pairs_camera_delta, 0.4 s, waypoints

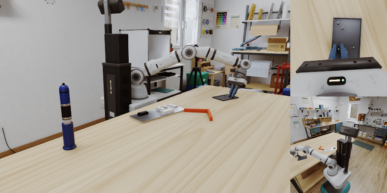R 569 -6 1477, -40 91 -7, -61 -20 77, 11. Base. Camera 1147, 0 -97 -25

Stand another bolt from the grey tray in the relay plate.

position x=+0 y=+1 z=+0 rotation rx=+0.2 ry=-0.3 rz=-1.0 grip=-11 | base forward=+0 left=+0 turn_left=+0.0
